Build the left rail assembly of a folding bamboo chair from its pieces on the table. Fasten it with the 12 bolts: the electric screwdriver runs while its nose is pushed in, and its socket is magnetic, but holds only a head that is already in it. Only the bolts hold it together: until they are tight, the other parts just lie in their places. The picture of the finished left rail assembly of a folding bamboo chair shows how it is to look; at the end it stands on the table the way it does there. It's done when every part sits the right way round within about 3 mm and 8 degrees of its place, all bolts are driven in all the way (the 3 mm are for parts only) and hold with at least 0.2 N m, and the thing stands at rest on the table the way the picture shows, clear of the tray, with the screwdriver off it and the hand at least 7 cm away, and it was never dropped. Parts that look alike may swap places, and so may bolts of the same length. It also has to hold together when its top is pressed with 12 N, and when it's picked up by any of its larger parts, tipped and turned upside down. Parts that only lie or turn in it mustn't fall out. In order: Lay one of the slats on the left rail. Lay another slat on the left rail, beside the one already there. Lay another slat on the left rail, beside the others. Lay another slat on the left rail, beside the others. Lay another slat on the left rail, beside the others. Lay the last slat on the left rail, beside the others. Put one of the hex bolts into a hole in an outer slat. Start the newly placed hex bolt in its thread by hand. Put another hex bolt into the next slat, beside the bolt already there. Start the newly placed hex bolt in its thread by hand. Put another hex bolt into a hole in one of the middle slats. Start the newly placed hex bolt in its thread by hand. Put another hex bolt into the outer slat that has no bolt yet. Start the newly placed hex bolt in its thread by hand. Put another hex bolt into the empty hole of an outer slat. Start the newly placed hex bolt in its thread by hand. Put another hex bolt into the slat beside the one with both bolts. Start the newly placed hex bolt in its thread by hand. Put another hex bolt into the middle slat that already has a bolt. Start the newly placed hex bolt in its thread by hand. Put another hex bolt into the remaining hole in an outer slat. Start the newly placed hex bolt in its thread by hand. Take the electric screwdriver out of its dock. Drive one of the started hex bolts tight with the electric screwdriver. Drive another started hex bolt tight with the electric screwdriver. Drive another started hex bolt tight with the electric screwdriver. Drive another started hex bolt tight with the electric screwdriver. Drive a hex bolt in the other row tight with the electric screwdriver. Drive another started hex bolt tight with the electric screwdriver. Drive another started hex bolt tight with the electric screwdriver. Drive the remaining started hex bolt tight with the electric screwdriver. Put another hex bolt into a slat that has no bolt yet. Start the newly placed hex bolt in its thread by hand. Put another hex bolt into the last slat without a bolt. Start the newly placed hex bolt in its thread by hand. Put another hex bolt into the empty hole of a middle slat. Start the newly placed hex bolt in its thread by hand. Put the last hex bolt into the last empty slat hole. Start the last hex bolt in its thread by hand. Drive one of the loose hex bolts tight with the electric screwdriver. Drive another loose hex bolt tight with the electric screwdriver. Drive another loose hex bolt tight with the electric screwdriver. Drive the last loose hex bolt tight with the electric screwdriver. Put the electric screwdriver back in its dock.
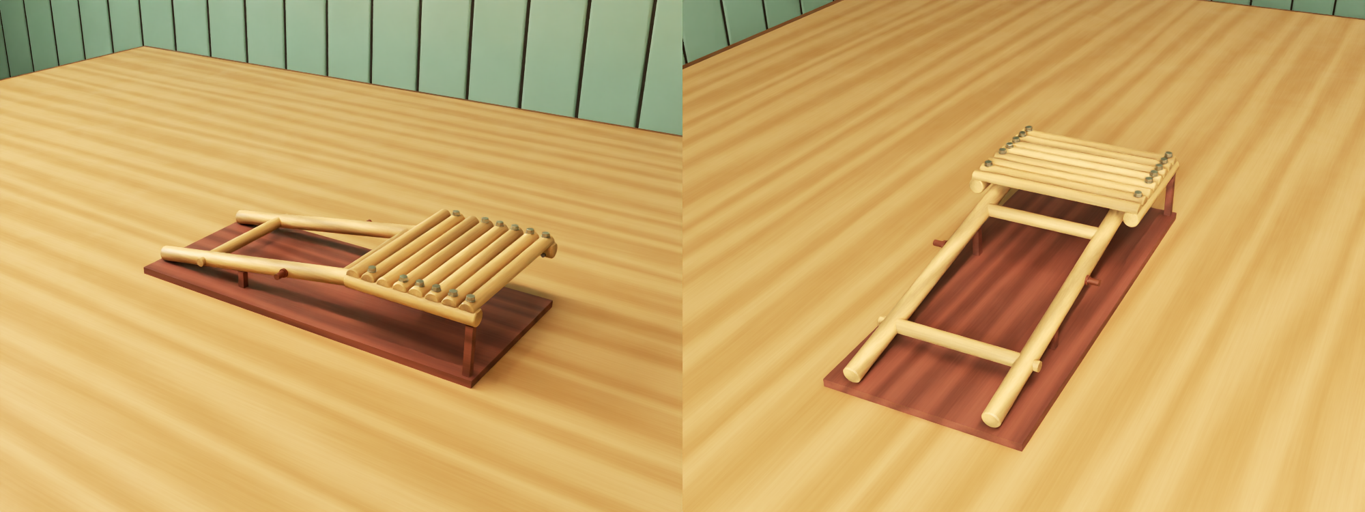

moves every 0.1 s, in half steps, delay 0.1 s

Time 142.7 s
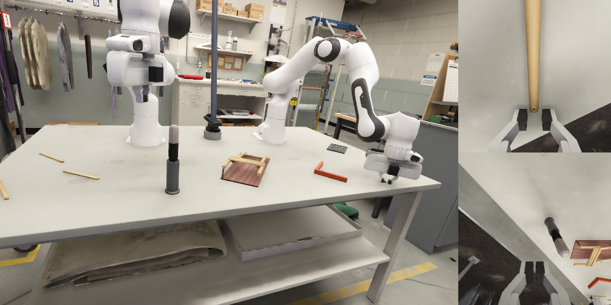C519 R446528415500600501529499596003e413438523 L676600485500600501593501463016e620474554

L500500500500500500496
hold
L500500500500500500496
L500500500500500500497
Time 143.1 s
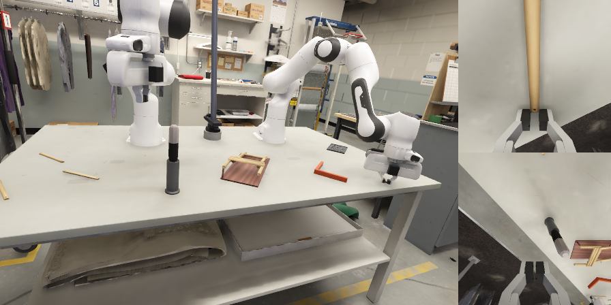C519 R446528415500600501529499596003e413438523 L676600485500600501593501463011e620474554

hold
L500500500500500500497
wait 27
L500498500
L500496500
L498490500
L498482500
L494466499
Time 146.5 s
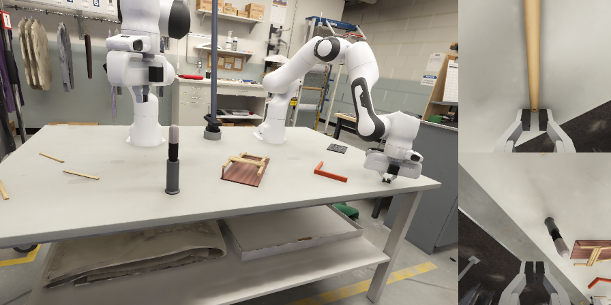C519 R446528415500600501529499596003e413438523 L676599485500600501593501463010e620473555

L488450499500502500500
L480432498500506500500
L476420499500508500500
L462420498500510500500
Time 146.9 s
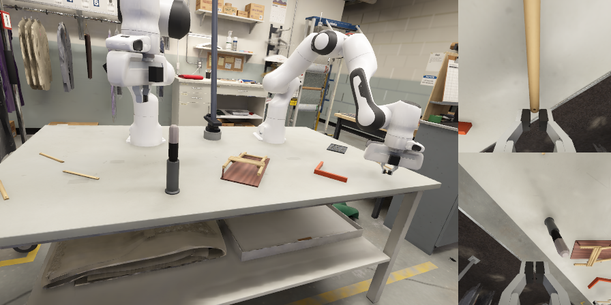C519 R446528415500600501529499596003e413438523 L673587485500600500592500460010e617466558

L446428496500512500500
L428446496502516502500
L418464497502520502500
L408482496502524500500
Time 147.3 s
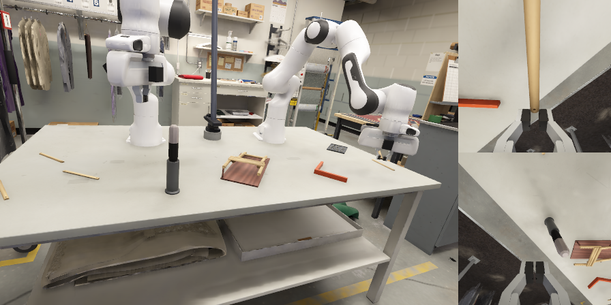C519 R446528415500600501529499596003e413438523 L661574484500600500587501451010e609456564

L402492495500526500500
L396496497500526500500
L394500497502526500500
L390500494502528500500
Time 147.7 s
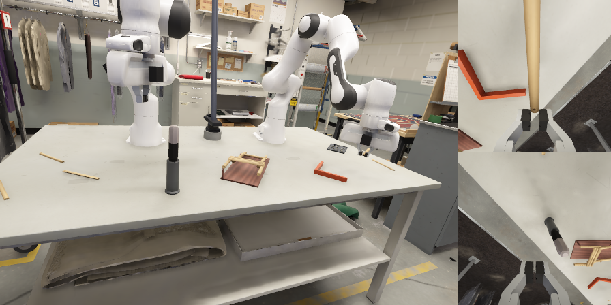C519 R446528415500600501529499596003e413438523 L640572483500600500577500436010e601450567

L388500494500528502500
L388500492500528502500
L390502494500528500500
L390502494502528500500
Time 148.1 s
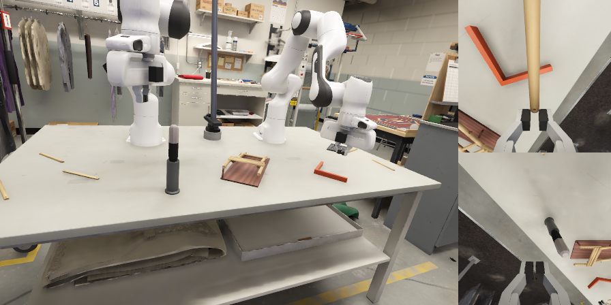C519 R446528415500600501529499596003e413438523 L617572481500600500562500422010e594447568

L390500494500526502500
L392500496500526502500
L392502498500528500500
L390502498500528500500
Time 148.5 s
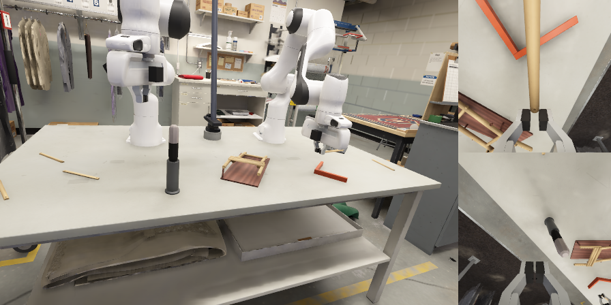C519 R446528415500600501529499596003e413438523 L594572480500600500546500411010e588446568

L392498496500526500500
L392500498500526500500
L391504500502528502500
L391504500502528502500
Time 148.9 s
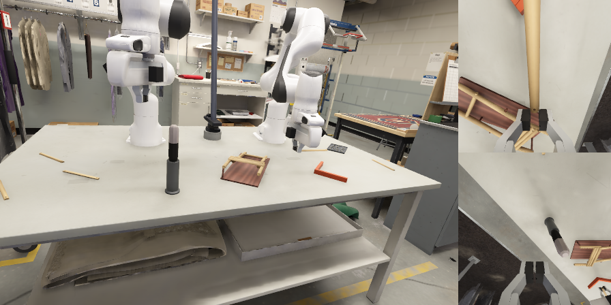C519 R446528415500600501529499596003e413438523 L571573479501600501527500404010e583446567

L392498494500528500500
L390496494498528500500
L390498494500526502500
L390496496500526502500
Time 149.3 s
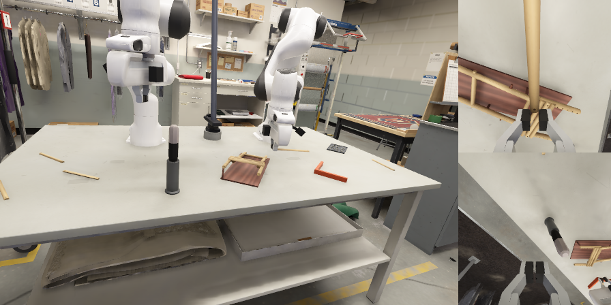C519 R446528415500600501529499596003e413438523 L548572477501600501507501400010e578448564

L388496496500528500500
L388496496500528500500
L390500494500526500500
L402504493500524502500
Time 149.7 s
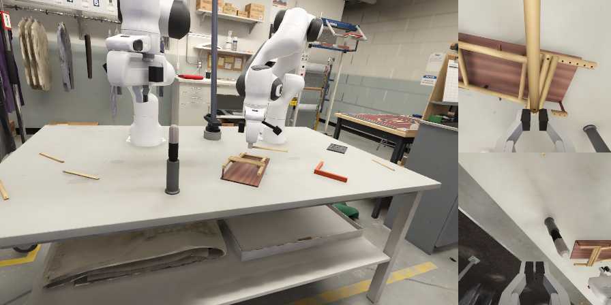C519 R446528415500600501529499596003e413438523 L525572476501600501487501401010e573451559

L412510493500522502500
L432516493498518500500
L448518494498514500500
L470518499
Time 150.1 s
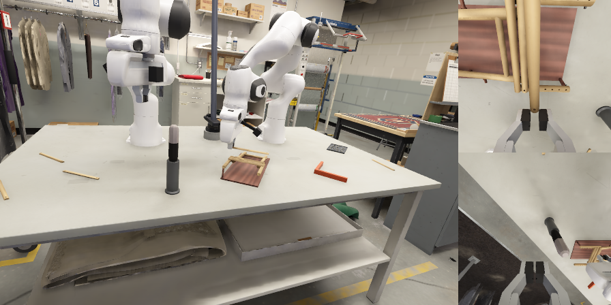C519 R446528415500600501529499596003e413438523 L508574474501600501472501404010e567457553

L486516500500504502500
L496510502
hold
hold
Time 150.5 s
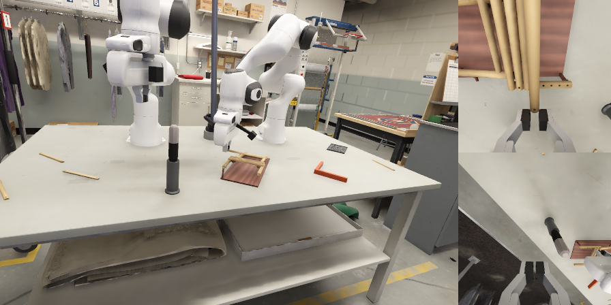C519 R446528415500600501529499596003e413438523 L505577474500600501470501405010e566459550

hold
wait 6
L500504500
L500510500
L500520500
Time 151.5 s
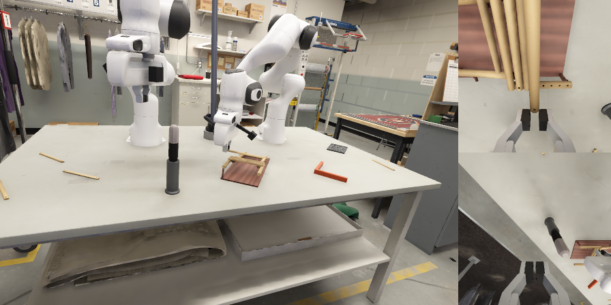C519 R446528415500600501529499596003e413438523 L505577474500600501470501405010e566459550

L498526500
L498526500500502500500
L500522500
L502516498
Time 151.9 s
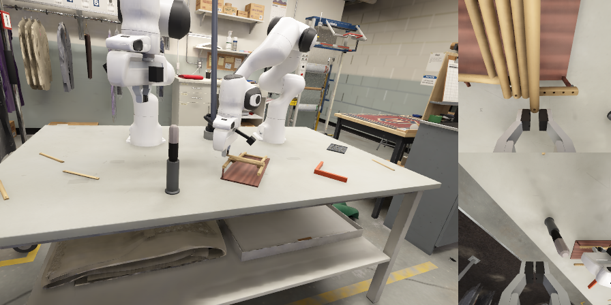C519 R446528415500600501529499596003e413438523 L505582474500600501469501405010e565462548

L500510498
L500506500
hold
hold
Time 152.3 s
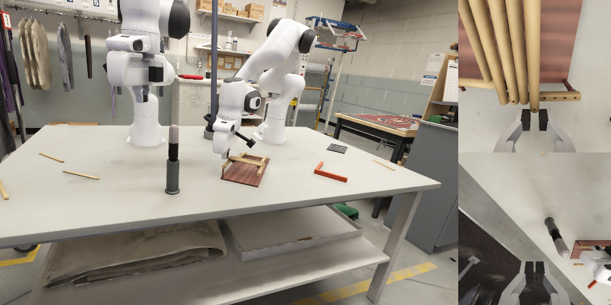C519 R446528415500600501529499596003e413438523 L505584474500600501469501405010e565463547

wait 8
L498500502
L496502502
hold
L498504500
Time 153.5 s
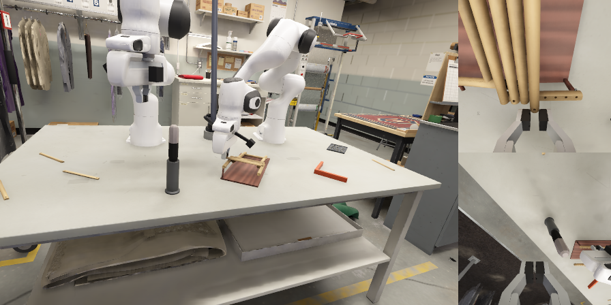C519 R446528415500600501529499596003e413438523 L505585474500600501469501405010e565463547

hold
hold
L500502500
hold
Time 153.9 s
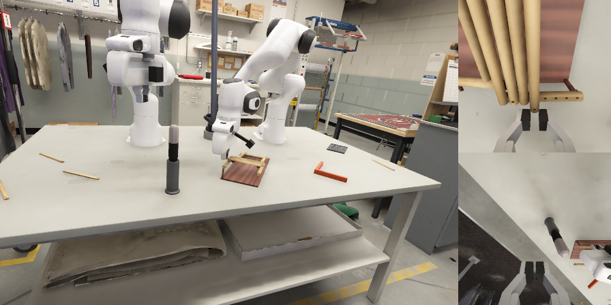C519 R446528415500600501529499596003e413438523 L504585474500600501469501405010e564464546

L498504500
L498502500
L500502500
L502502500
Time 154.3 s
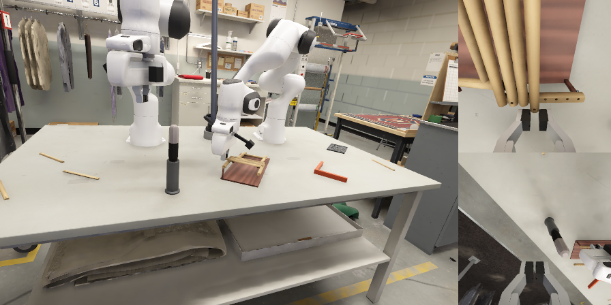C519 R446528415500600501529499596003e413438523 L504586474500600501469501405010e564464546

hold
L502502500
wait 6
L500500500500500500506
hold
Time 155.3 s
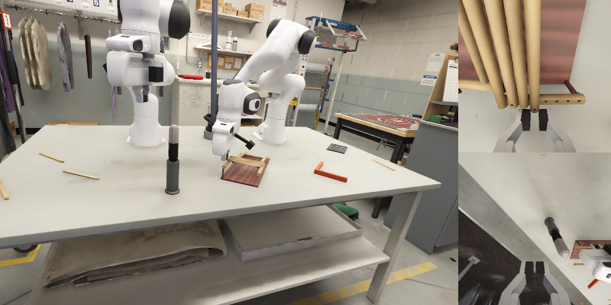C519 R446528415500600501529499596003e413438523 L505586474500600501469501405010e564464546

hold
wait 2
L498500500
L496500502500498500500
L492498503
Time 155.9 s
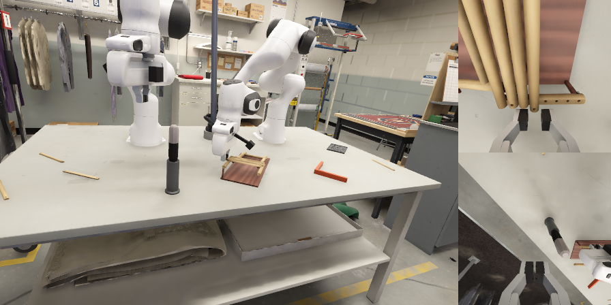C519 R446528415500600501529499596003e413438523 L505586474500600501469501405016e564464546

L490498503
L492500503500498498500
L494502501
hold
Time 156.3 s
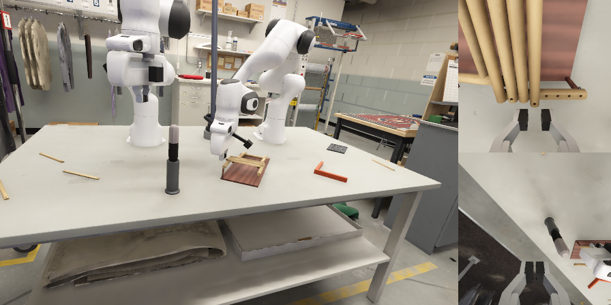C519 R446528415500600501529499596003e413438523 L503586475501600501471501404016e563464546

L500500500
L500500500498500500490
hold
hold
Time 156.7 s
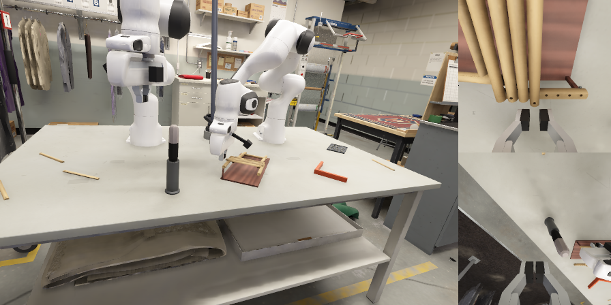C519 R446528415500600501529499596003e413438523 L502586475501600500471501404005e563464546

hold
hold
L504500500
L506500501
L508500501
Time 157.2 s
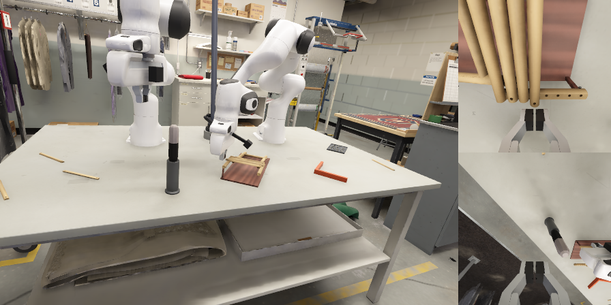C519 R446528415500600501529499596003e413438523 L503586475501600500471500404003e563464546

L506500501
L506500499
L506498497
hold
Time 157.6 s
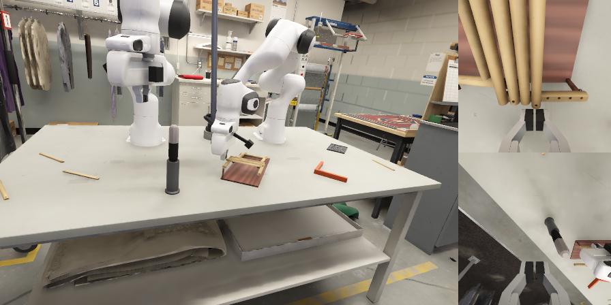C519 R446528415500600501529499596003e413438523 L504586475501600500471500404003e563464546

L504500498
hold
L502502498
hold
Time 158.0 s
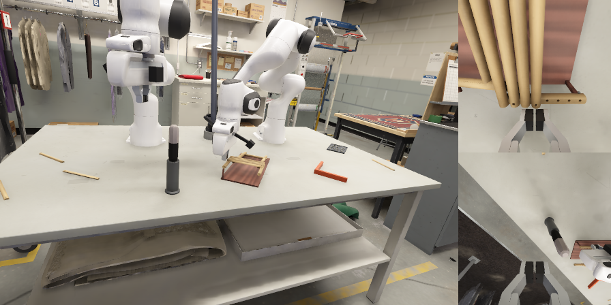C519 R446528415500600501529499596003e413438523 L505586474501600500471500404003e564464546

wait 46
R500500500500500500519
R496504502
R491510505
R481522510 L496496500
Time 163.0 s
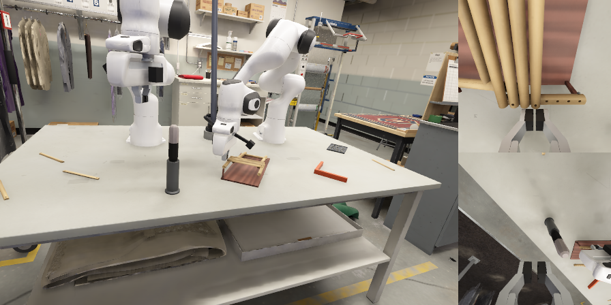C519 R445529415500600501529499596014e413438523 L505586474501600500471500404003e564464546

R470536515500498500500 L494490501
R457554524 L496482502
R447568528500498500500 L502478502502498500500
R438576532500498500500 L514476503502494500500
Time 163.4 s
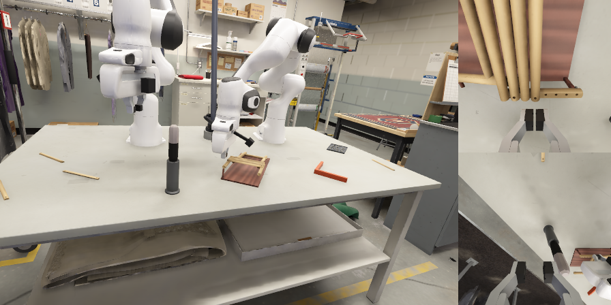C519 R438538419500600501528499596022e412438524 L504583474501600500471500404003e564463547

R436578535500496500500 L528474503500488502500
R436576535 L550472501500482502500
R434572533500498500500 L572476502500478500500
R438574532500498500500 L590480502500474500500
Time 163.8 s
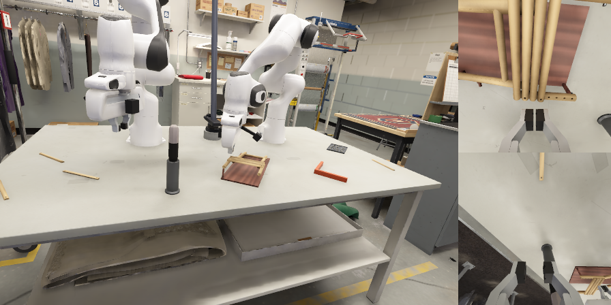C519 R425554426500600501525499597022e411438523 L512578475500600500481500402003e567458551

R442580534500498500500 L602484501502470500500
R444584536500498500500 L609486498502468500500
R440580534500496500500 L609486500502468500500
R444574530 L607482499500468498500
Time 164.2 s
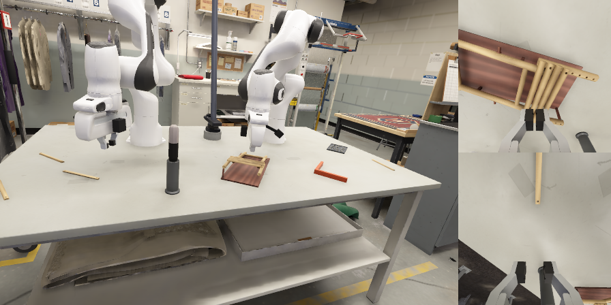C519 R412570433500600501524499597022e410440518 L533575476500600500502500400003e573452558

R455572523 L607478499500468498500
R466562516 L604478501500468500500
R477550512500498502500 L606480501502468500500
R487532507 L604482503502470500500
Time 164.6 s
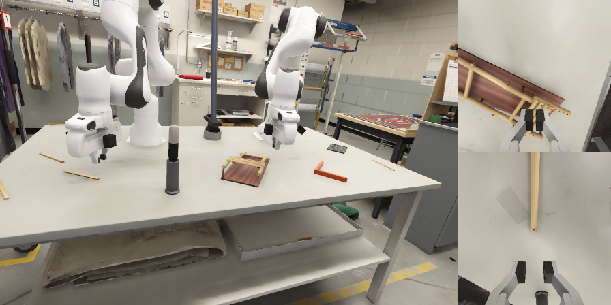C519 R403584437500600501523499597022e409444508 L555570476500600500526500403003e578447565

R496522504 L604482503500470498500
R498510500 L604482503500468498500
L607484499500468500500
L606484501500468500500
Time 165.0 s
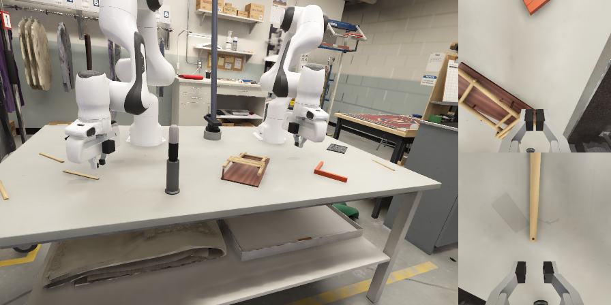C519 R402588437500600501522499598022e409446503 L577567477500600500547500412003e582444570

L606482501500468500500
L603480499500470498500
L601484499502470500500
L589486498500474500500
